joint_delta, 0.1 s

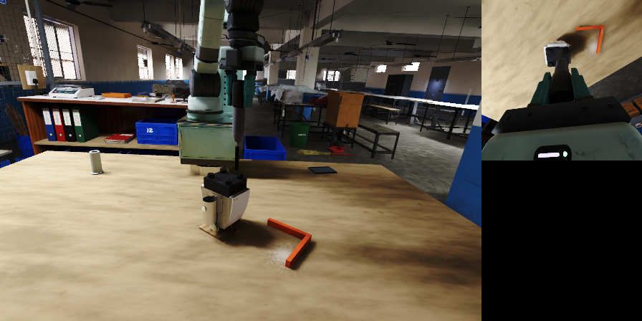R joints -21 23 -3 95 1 62 47, 455 123 358, 0 0 -100, 49 87 0, 37. Camera 1076 125 413, -95 1 -32, 0 100 4

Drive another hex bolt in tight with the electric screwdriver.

R498503501494500503503463
